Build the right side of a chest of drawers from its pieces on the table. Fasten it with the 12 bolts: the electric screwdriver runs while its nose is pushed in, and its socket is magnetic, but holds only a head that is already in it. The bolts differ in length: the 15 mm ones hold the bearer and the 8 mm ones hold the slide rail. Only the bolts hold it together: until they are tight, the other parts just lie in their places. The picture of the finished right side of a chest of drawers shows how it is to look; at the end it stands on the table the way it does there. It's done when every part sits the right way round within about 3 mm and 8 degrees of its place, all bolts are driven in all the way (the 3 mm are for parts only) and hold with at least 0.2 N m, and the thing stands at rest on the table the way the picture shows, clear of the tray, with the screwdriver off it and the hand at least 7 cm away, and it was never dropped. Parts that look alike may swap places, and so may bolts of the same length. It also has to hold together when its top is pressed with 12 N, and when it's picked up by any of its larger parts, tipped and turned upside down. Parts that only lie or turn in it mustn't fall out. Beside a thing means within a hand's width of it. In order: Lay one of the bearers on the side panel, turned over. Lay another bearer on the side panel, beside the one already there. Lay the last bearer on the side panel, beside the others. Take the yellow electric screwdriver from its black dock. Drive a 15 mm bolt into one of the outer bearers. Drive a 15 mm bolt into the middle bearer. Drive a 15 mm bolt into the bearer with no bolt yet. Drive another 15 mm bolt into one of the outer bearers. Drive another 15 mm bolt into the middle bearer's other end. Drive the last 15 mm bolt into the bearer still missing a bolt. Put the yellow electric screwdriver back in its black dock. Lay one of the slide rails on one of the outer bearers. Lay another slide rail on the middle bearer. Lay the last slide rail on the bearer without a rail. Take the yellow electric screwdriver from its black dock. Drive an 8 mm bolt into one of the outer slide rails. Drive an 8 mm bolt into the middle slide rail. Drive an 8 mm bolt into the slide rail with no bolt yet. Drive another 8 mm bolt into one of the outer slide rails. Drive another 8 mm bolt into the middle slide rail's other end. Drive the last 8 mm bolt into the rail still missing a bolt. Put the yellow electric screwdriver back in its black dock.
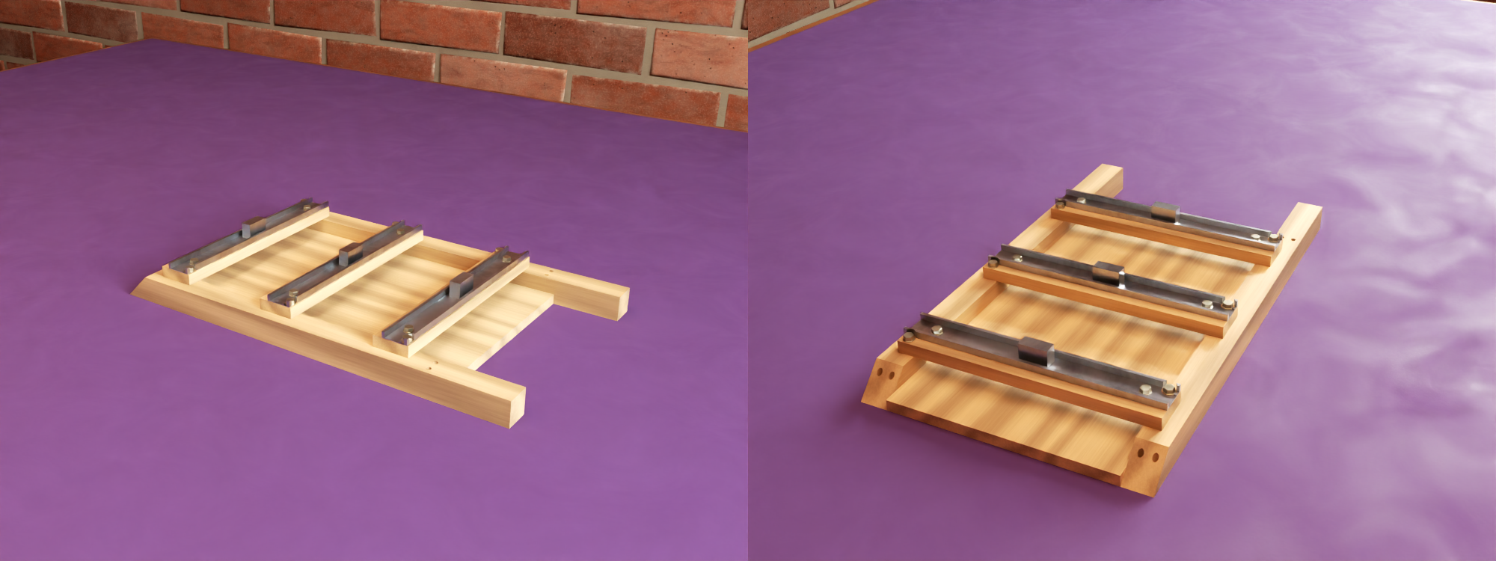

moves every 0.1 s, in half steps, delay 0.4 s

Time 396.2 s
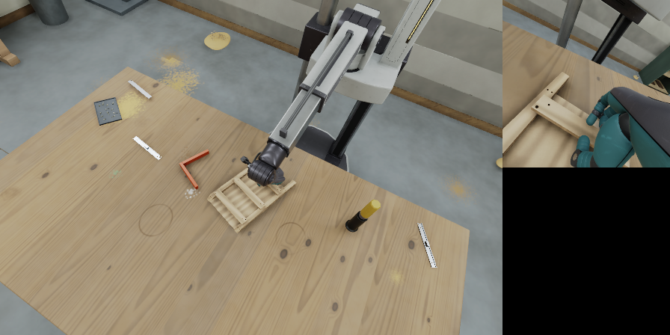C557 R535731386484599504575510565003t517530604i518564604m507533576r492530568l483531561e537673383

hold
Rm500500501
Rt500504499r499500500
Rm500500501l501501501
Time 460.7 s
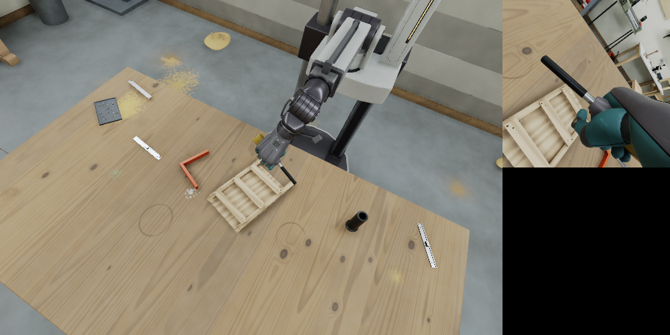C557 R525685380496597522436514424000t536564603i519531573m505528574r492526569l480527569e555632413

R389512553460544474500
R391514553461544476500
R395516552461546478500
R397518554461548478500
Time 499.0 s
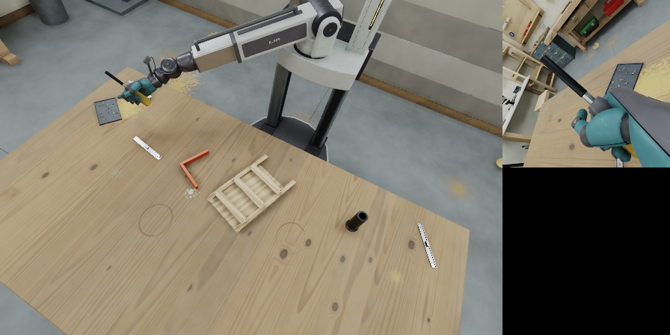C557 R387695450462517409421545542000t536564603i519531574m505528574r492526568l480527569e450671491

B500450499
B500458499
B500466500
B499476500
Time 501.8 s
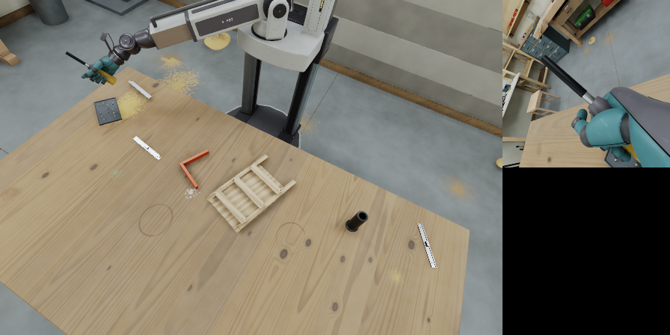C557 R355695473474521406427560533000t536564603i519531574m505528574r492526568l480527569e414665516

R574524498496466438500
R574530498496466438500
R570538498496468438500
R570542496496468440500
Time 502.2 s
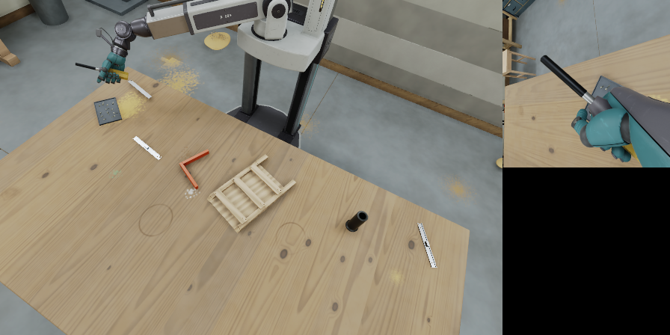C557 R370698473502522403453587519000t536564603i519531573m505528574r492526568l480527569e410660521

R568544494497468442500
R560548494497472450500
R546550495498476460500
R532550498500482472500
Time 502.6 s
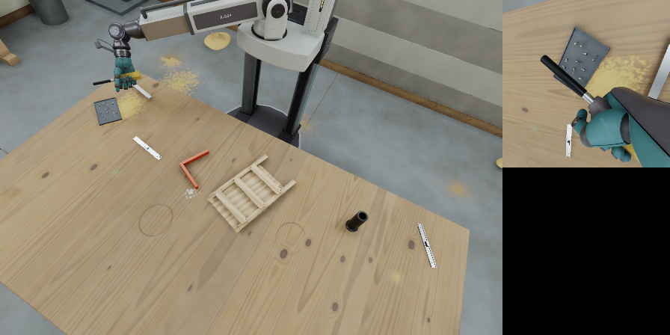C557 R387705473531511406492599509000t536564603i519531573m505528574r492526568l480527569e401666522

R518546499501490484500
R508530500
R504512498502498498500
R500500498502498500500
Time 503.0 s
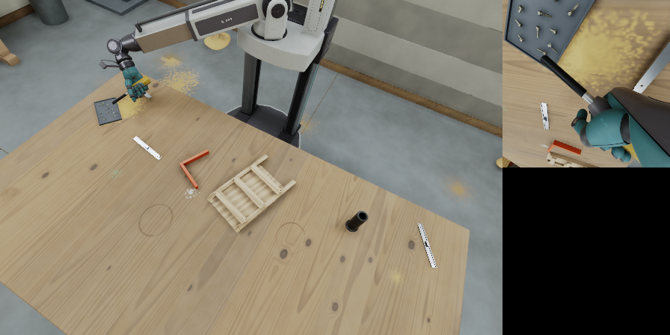C557 R397715472547497412520598507000t536564603i519531573m505528574r492526568l480527569e395681520

R500500498
hold
hold
hold
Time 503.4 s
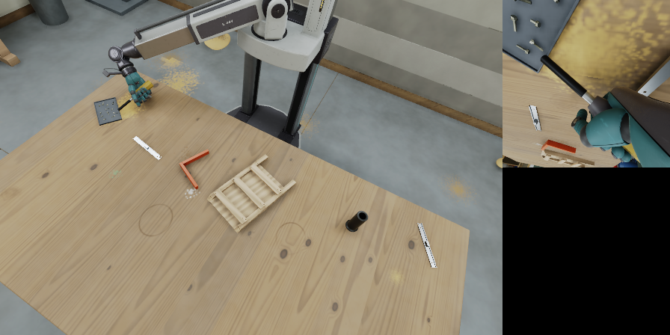C557 R398719472548495413523597508000t536564603i519531573m505528574r492526568l480527569e394685520

hold
hold
hold
hold
hold
Rl503500483
hold
hold
hold
hold
hold
hold
hold
hold
hold
hold
Rl502500483
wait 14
Rl503500483
hold
hold
hold
hold
hold
hold
hold
Rl502500483
hold
hold
hold
hold
hold
hold
R500498498
R500498494
R497500490500500502500
R497502486
R497502486
R497500486
R497500488502502502500
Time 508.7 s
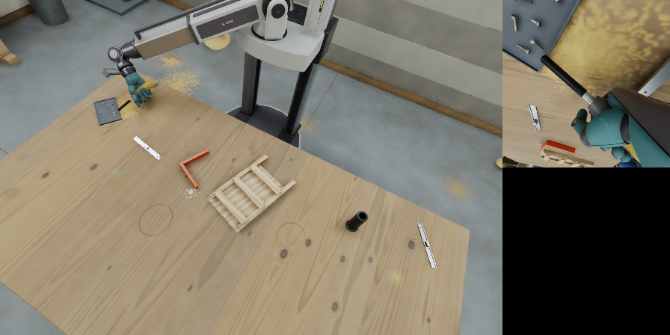C557 R398719472548495413523597508000t536564603i519531573m505528574r492526568l480527569e394685519

R497502488
R497502486
R495502486
R495504490l503500483
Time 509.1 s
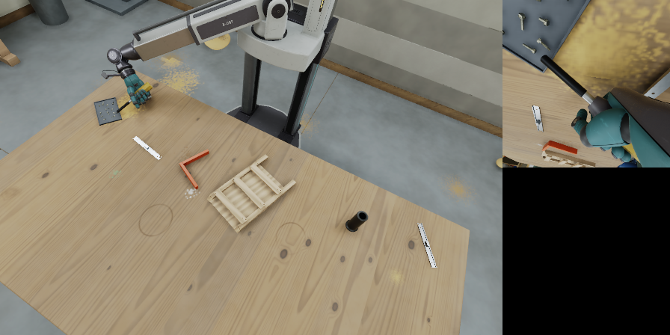C557 R398719469548495413522597507000t536564603i519531573m505528574r492526568l480527569e394685517

R498504494
R500504498
R500504498
R498504498
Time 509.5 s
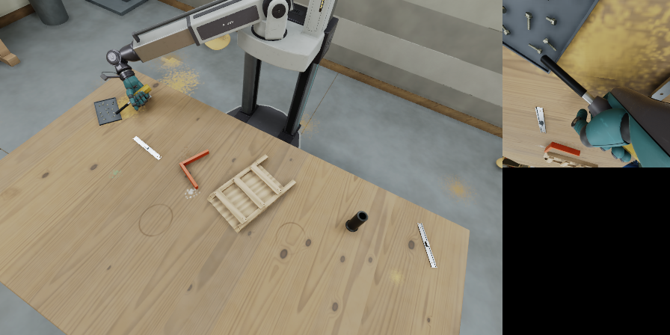C557 R397720467548496412522597507000t536564603i519531573m505528574r492526568l480527569e393686515

R500504498
R500504500
R500504498
R498504498
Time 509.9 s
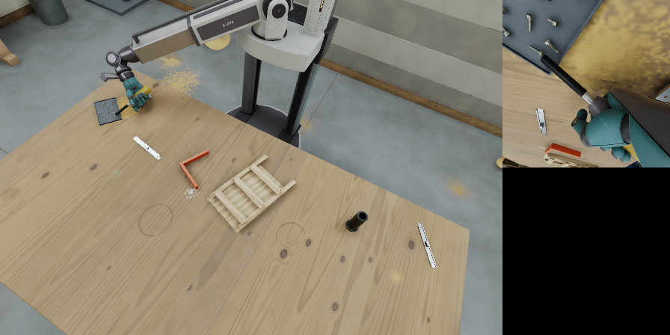C557 R397721467548496412522597507000t536564603i519531573m505528574r492526568l480527569e393687515

hold
R500498500
hold
R500498498
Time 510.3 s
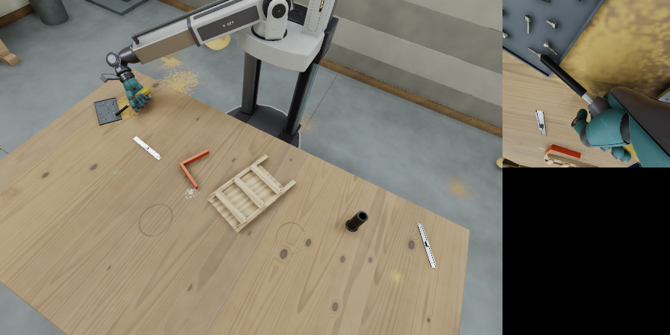C557 R396722467548496412522597507000t536564603i519531573m505528574r492526568l480527569e393688515

Rl502500484
hold
hold
hold
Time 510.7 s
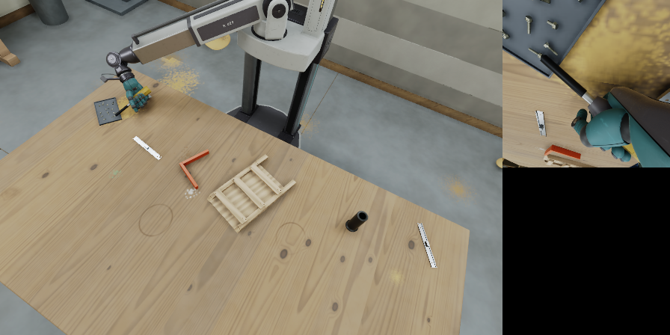C557 R396722467548496412522597507000t536564603i519531574m505528574r492526568l480527569e393688515

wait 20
Rl503500483
hold
hold
hold
hold
hold
hold
hold
hold
Rl502500484
hold
Ri501499494
hold
hold
hold
hold
R500500500
hold
R498502498
R494502494
R491500490
R491498490
R492498492
R491498490
R491498490
R491500488
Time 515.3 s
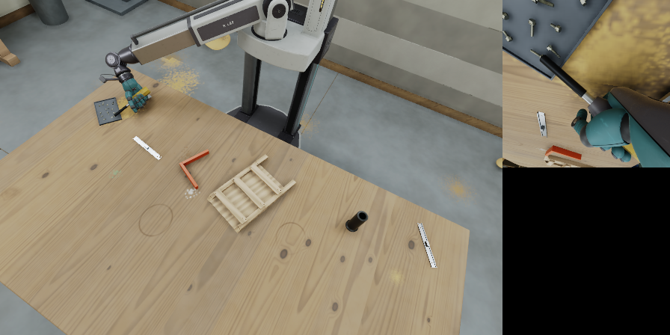C557 R395722466548496412522597507000t536564603i519531574m505528574r492526568l480527569e391688514

R491500488
R491500490
R493498490l503500483
R493498490
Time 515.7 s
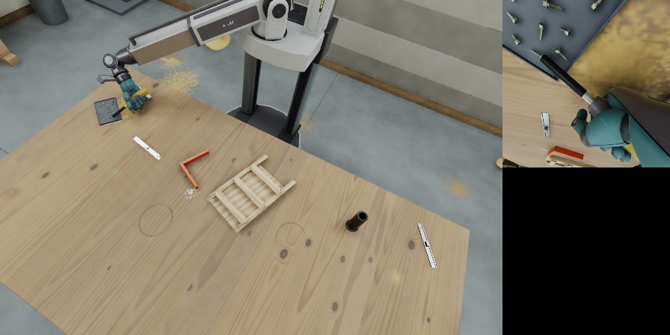C557 R393722464548496412522597507000t536564603i519531574m505528574r492526568l480527569e389688512

R493498490
R492500492
R492500492
R492500492
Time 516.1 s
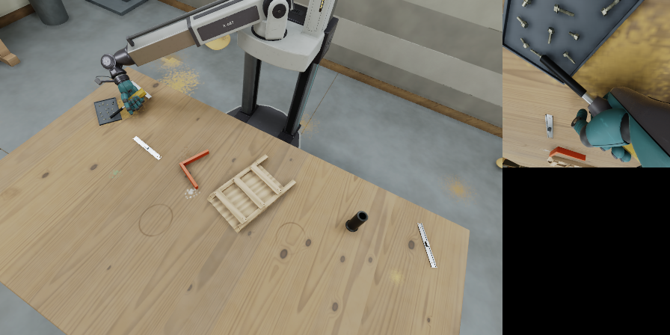C557 R391722462548496412522597507000t536564603i519531574m505528574r492526568l480527569e388688511

R491500490
R491500488
R491498488
R491498490l502500484
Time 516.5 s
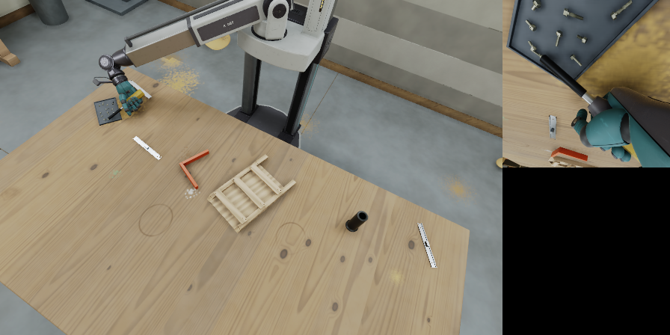C557 R390722461548496412522597507000t536564603i519531574m505528574r492526568l480527569e386688509

R491498490i500499493
R491498490
R491498490
hold
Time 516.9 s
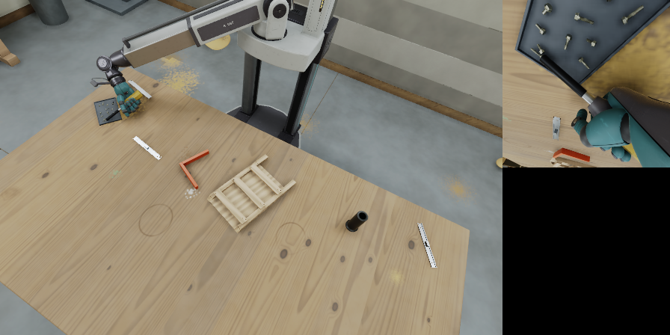C557 R388722459548496412522597507000t536564603i519531574m505528574r492526568l480527569e384688507

R498498496
R498498496
R498500496
R498500496
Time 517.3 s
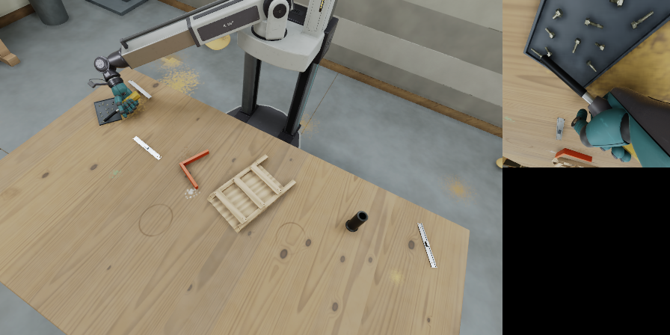C557 R386722457548496412522597507000t536564603i519531573m505528574r492526568l480527569e382688506

hold
hold
R498500496
hold
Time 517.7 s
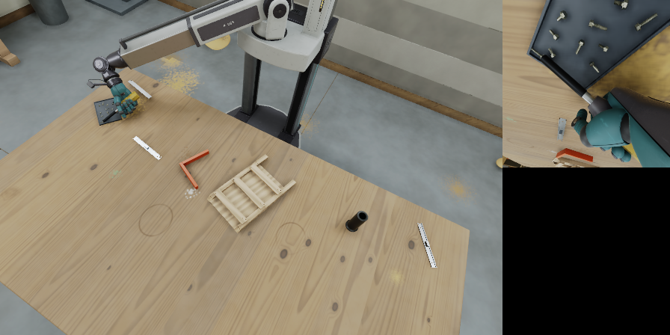C557 R386722457548496412522597507000t536564603i519531573m505528574r492526568l480527569e382688506

R500500498i501499494
hold
Rl503501484
hold
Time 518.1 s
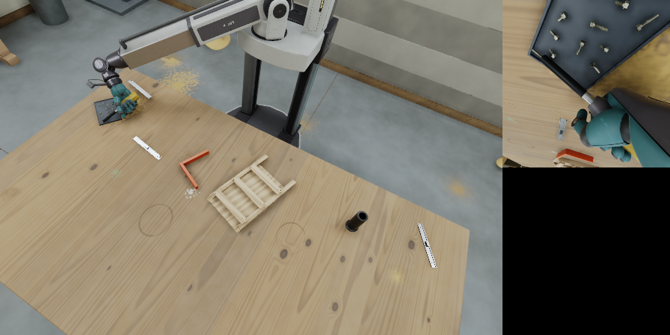C557 R385722457548496412522597507000t536564603i519531573m505528574r492526568l480527569e382688506

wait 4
Rl502500484
hold
hold
hold
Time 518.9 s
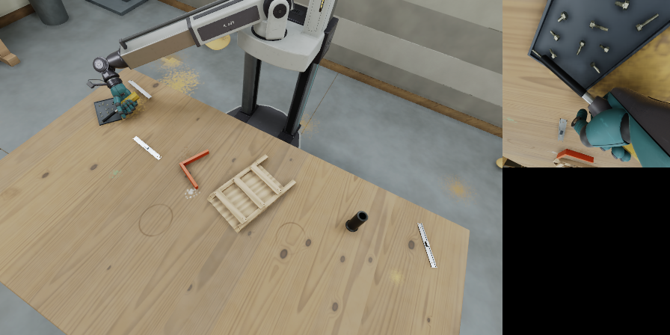C557 R385722457547496412522597507000t536564603i519531574m505528574r492526568l480527569e382688506

R498498498
hold
R498498496
hold
R500498498
R500498498
R498496498
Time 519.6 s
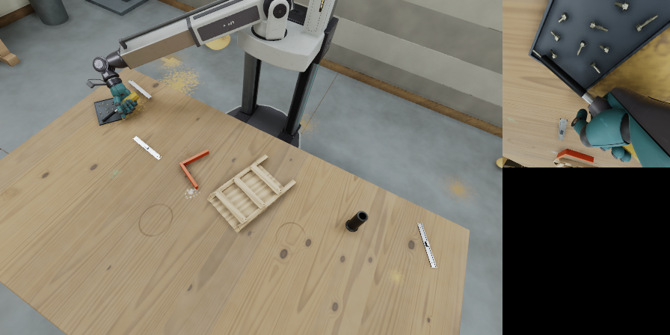C557 R385722457547496412522597507000t536564603i519531574m505528574r492526568l480527569e382688506

hold
hold
R500498496
hold
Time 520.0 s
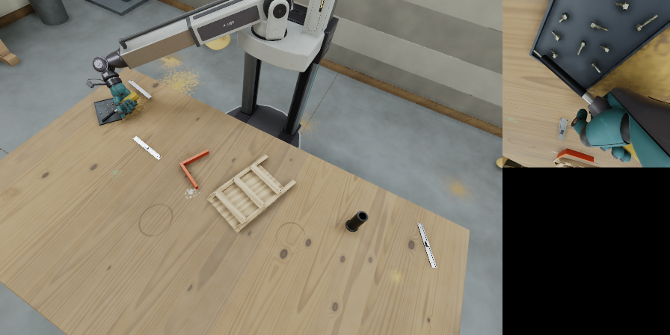C557 R385721457547496412522597507000t536564603i519531574m505528574r492526568l480527569e382687506

hold
R500498498
hold
hold
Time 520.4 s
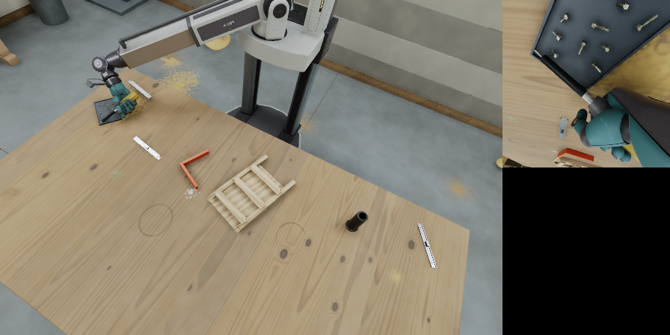C557 R385721456547496412522597507000t536564603i519531574m505528574r492526568l480527569e381687505

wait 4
R500498498
R504484502
R508468506
R508456506
R506450504
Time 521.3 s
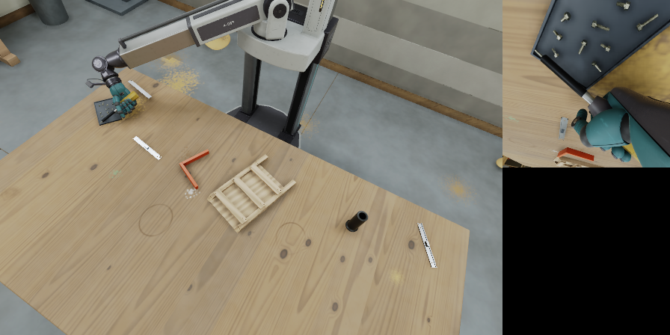C557 R385721456547496412522597507000t536564603i519531574m505528574r492526568l480527569e381687505

R502446500
R502448498
R500462496
hold
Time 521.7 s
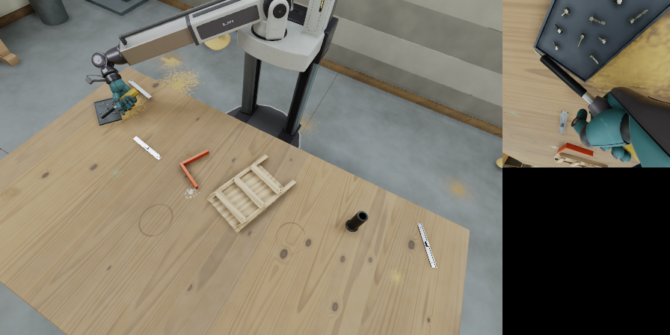C557 R386714457548496412522597507000t536564603i519531574m505528574r492526568l480527569e383680506

R500496498
R500498498500500500500
Rl503500483
hold
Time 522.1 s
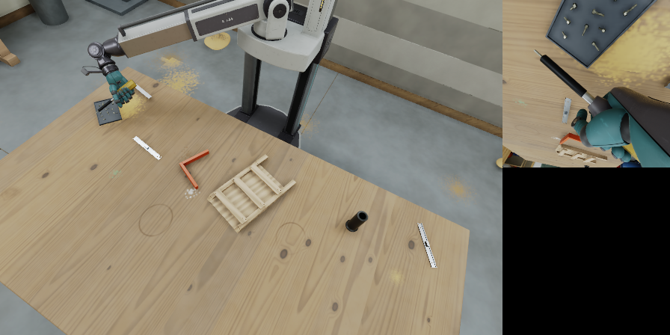C557 R387705457548496412522597508000t536564603i519531574m505528574r492526568l480527569e383673506

hold
hold
hold
hold
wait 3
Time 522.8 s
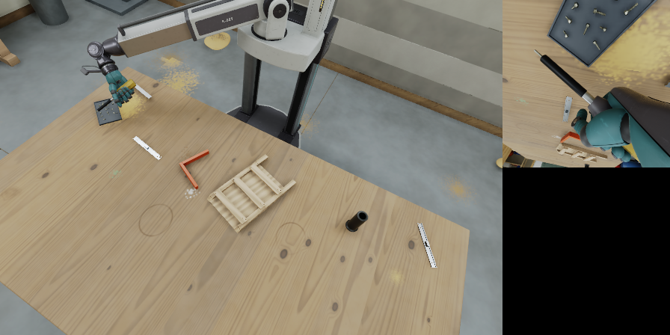C557 R386705457548495412522597507000t536564603i519531574m505528574r492526568l480527569e383673506

Rl502500484
hold
hold
hold
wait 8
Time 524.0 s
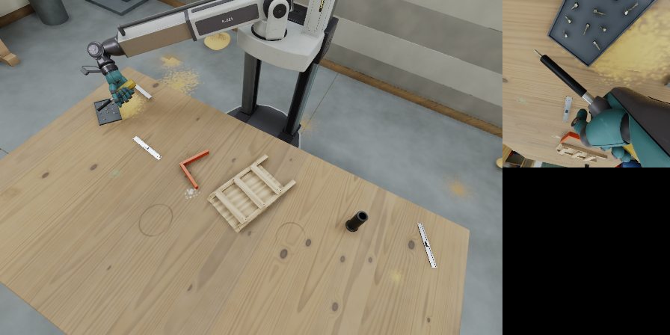C557 R386705457548495412522597507000t536564603i519531574m505528574r492526568l480527569e383673506

hold
hold
hold
Rl503500484
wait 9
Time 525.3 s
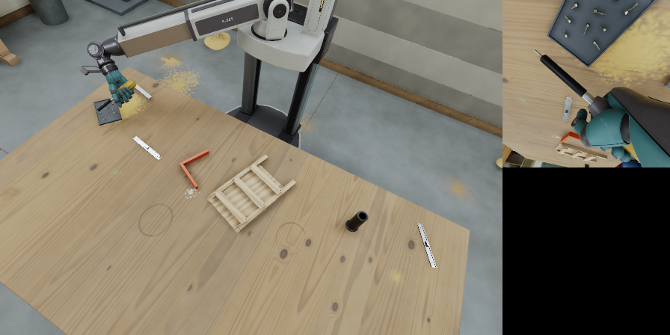C557 R386705457548495412522597507000t536564603i519531574m505528574r492526568l480527569e383673506

hold
hold
hold
hold
Rl502500484
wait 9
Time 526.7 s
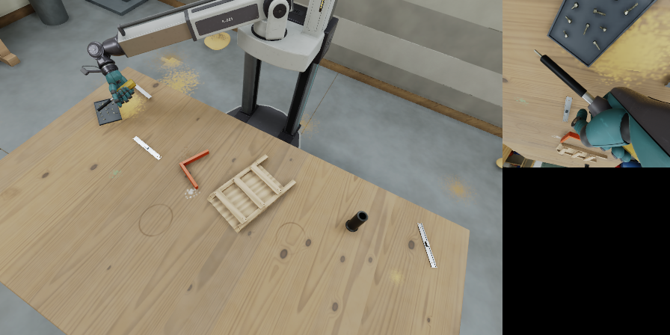C557 R386705457548496412522597507000t536564603i519531574m505528574r492526568l480527569e383673506

hold
hold
hold
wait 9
Rl503501484
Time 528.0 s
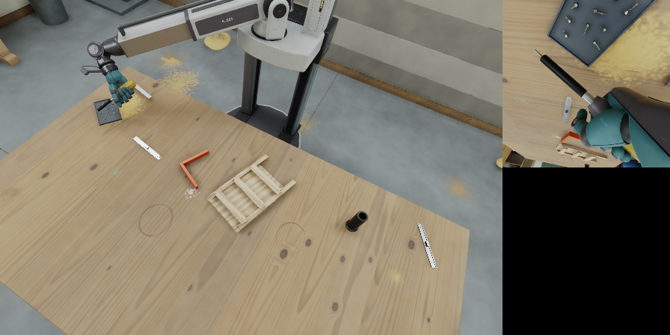C557 R386705457548495412522597507000t536564603i519531574m505528574r492526568l480527569e383673506

hold
hold
hold
hold
Rl502500484
hold
hold
hold
hold
Ri500499494
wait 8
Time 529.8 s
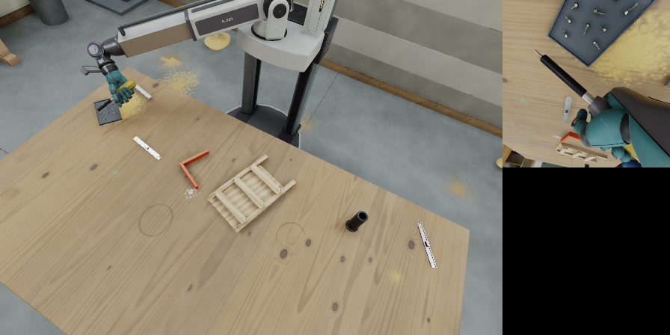C557 R386705457548496412522597507000t536564603i519531573m505528574r492526568l480527569e383673506

hold
hold
Ri501499494
hold
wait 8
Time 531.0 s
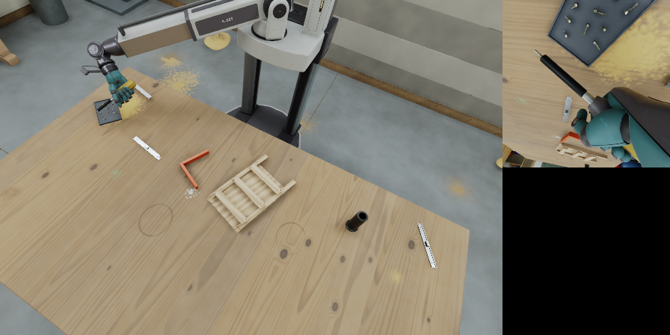C557 R386705457548496412522597507000t536564603i519531574m505528574r492526568l480527569e383673506

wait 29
Rr499503488
hold
hold
hold
hold
hold
hold
hold
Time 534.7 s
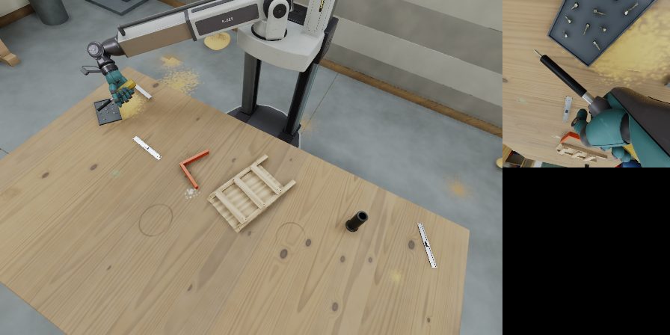C557 R386705457548496412522597507000t536564603i519531574m505528574r491526568l480527569e383673506

hold
hold
hold
hold
Rr500504488
hold
hold
hold
hold
Rr500503487
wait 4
R509498489506496506500
R528494468513486517500
R545488445520476529500
R554484433526470536500
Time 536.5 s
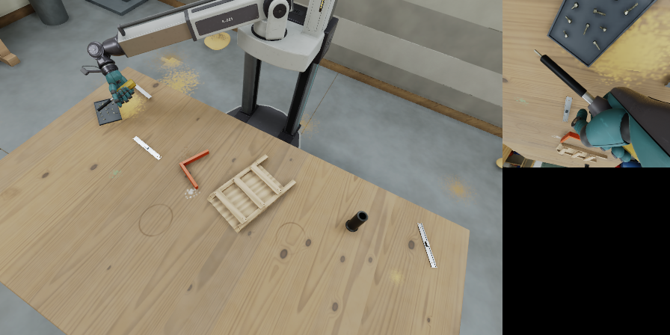C557 R386705457548495412522597507000t536564603i519531574m505528574r492526568l480527569e383673506

R560480426528464540500
R563478422527460542500
R567478420525458545500
R571482418525456547500r499502487
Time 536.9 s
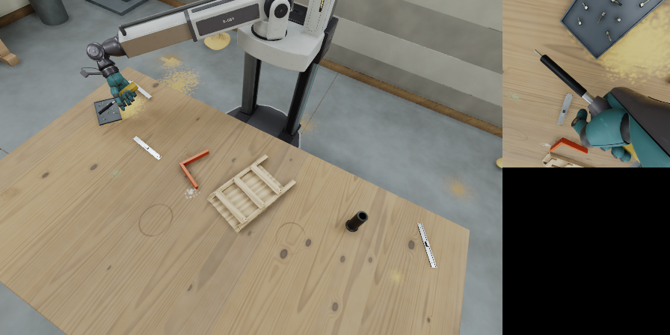C557 R395704448559515421502598521000t536564603i519531574m505528574r492526568l480527569e391664492

R571484418525452545500
R567482418523452543500
R567482420519450543500
R569484422519450543500
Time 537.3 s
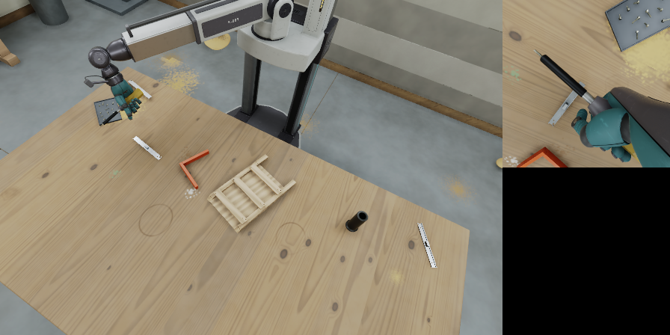C557 R409701433569549447464587533000t536564603i519531573m505528574r492526568l480527569e408650466

R570486424518448541500r500502487
R568484424516448541500
R568486426516448541500
R566486430516448539500
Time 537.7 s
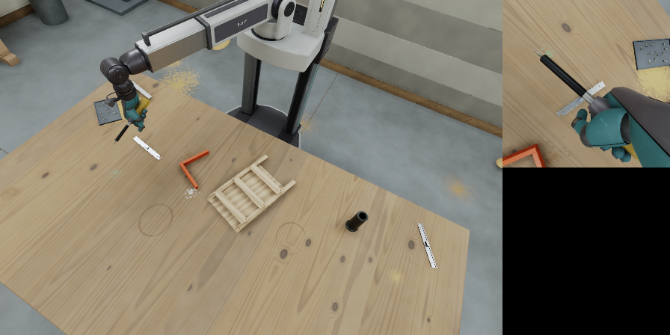C557 R424699417563575481429566524000t536564603i519531573m505528574r491526568l480527569e431642441

R568486430516446537500
R566486434514446537500
R564488434514446537500
R564492434514444537500
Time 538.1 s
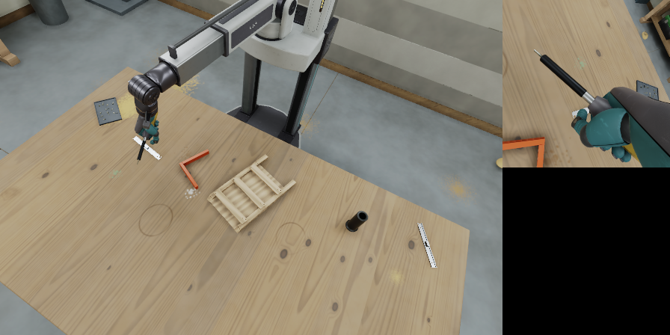C557 R437697403539591512408540498000t536564603i519531573m505528574r491526568l480527569e456639422

R566498434514446537500i501499494
R568500436514446537500
R569498440516446537500
R565496442516444535500r501502487l503501483
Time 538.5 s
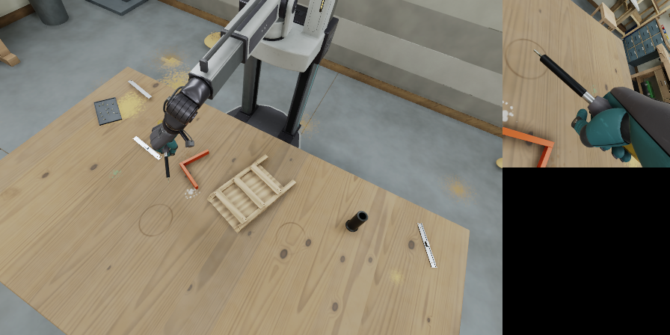C557 R450695389504594533408517464000t536564603i519531573m505528574r491526568l480527569e481641410

R563494442514446535500
R565494442514446537500
R565496442514446537500r500502487
R563496442514446537500
